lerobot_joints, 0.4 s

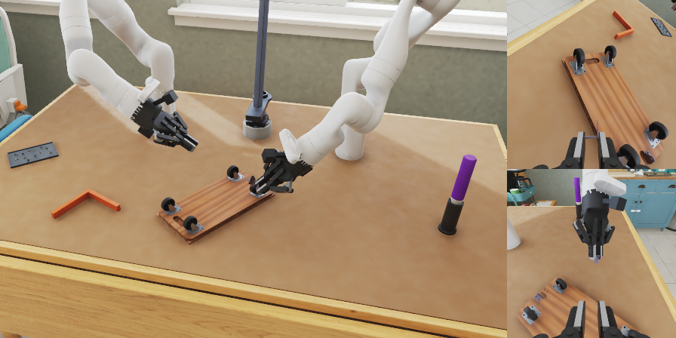R joints -30 37 -42 111 -47 45 121, 463 -85 230, 0 82 -57, 100 0 0, 13. L joints -26 42 -39 111 -31 34 77, 475 122 139, 1 -67 -74, -83 -42 37, 13. Camera 1430 303 868, -80 -18 -57, -22 98 0
{"right_j1.pos": -29.8, "right_j2.pos": 37.0, "right_j3.pos": -41.7, "right_j4.pos": 110.7, "right_j5.pos": -47.1, "right_j6.pos": 45.4, "right_j7.pos": 120.8, "right_grip.pos": 15, "left_j1.pos": -26.2, "left_j2.pos": 42.0, "left_j3.pos": -39.2, "left_j4.pos": 110.9, "left_j5.pos": -30.7, "left_j6.pos": 34.4, "left_j7.pos": 76.9, "left_grip.pos": 16}

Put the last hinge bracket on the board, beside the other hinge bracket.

{"right_j1.pos": -28.3, "right_j2.pos": 38.1, "right_j3.pos": -42.2, "right_j4.pos": 111.2, "right_j5.pos": -47.9, "right_j6.pos": 42.9, "right_j7.pos": 121.3, "right_grip.pos": 15, "left_j1.pos": -32.6, "left_j2.pos": 52.4, "left_j3.pos": -53.5, "left_j4.pos": 111.6, "left_j5.pos": -30.5, "left_j6.pos": 28.3, "left_j7.pos": 96.7, "left_grip.pos": 10}
